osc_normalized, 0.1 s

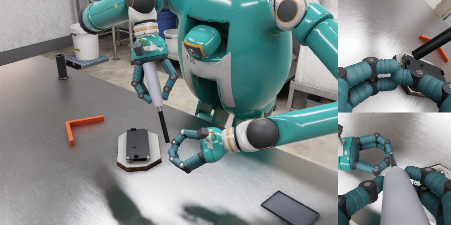R 464 98 240, 15 34 -93, 51 -83 -23, 18, tips 0 -17 143, 12 20 145, -12 16 145. L 482 154 101, 43 -82 -38, -64 -57 51, 0, tips 0 5 129, 12 -3 130, -12 -3 130. Base. Camera 1029 642 608, -66 -59 -47, -66 75 -1

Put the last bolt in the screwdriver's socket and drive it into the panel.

[0.000, 0.000, 0.000, 0.000, 0.000, 0.000, 0.94, 0.000, 0.000, 0.000, 0.000, 0.000, 0.000, 0.000, 0.000, 0.000, -0.003, -0.007, 0.019, 0.000, 0.000, -0.007, 1.00, 0.000, 0.000, 0.000, 0.000, 0.000, 0.000, 0.000, 0.000, 0.000, 0.000, 0.000, 0.000]
